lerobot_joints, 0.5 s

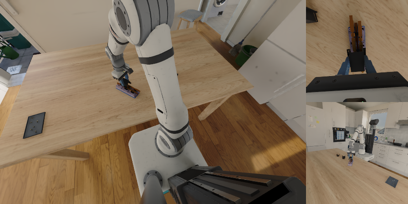R joints -17 22 114 -1 45 159, 508 135 849, 0 -1 -100, -62 78 -1, 37. Torso joints 382. Base. Camera -13 126 1397, 48 -18 -86, -35 -94 0
{"j1.pos": -17.0, "j2.pos": 21.5, "j3.pos": 114.0, "j4.pos": -0.7, "j5.pos": 44.6, "j6.pos": 159.2, "grip.pos": 34, "t1.pos": 382.0, "forward.pos": 0.0, "left.pos": 0.0, "turn_left.pos": 0.0}

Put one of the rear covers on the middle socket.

{"j1.pos": -17.2, "j2.pos": 22.2, "j3.pos": 114.1, "j4.pos": -0.6, "j5.pos": 43.8, "j6.pos": 159.3, "grip.pos": 28, "t1.pos": 382.0, "forward.pos": 0.2, "left.pos": 0.0, "turn_left.pos": 0.0}
